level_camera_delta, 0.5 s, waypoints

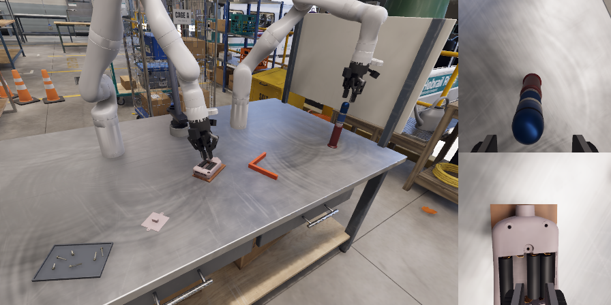R -61 469 762, 22 97 -12, 86 -25 -44, 18. L 559 289 1027, 0 100 0, 3 0 -100, 63. Camera 554, 3 52 86, 100 -6 0

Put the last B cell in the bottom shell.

R487490490501506501508
